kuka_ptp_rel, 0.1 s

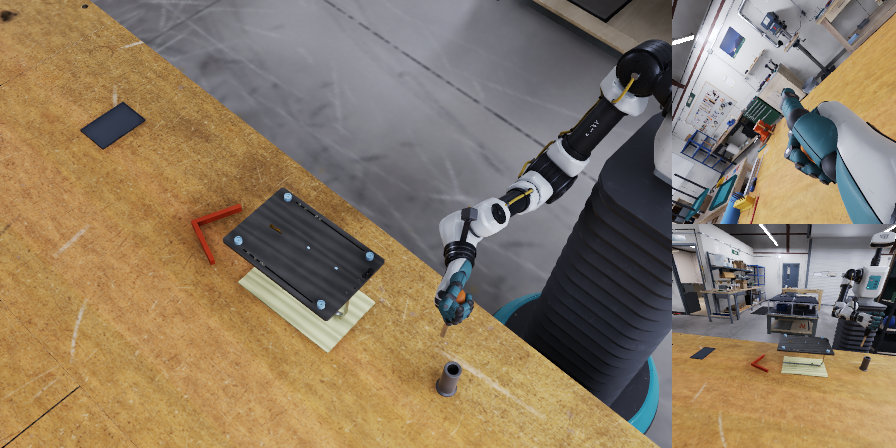R joints 16 11 101 68 -44 42, 590 -113 342, 26 96 -1, 96 -26 -1, 0, tips 54 100 78, 22 34 69, 5 32 69, -12 33 70, -28 40 73. Torso joints 436. Base. Camera 1361 169 1703, -44 -37 -81, -70 72 5

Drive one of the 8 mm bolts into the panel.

PTP_REL {A1 0.64, A2 2.71, A3 0.99, A4 -0.29, A5 0.12, A6 3.18}
SET_middle({middle_x -0.6, middle_y -0.1, middle_z 1.2})
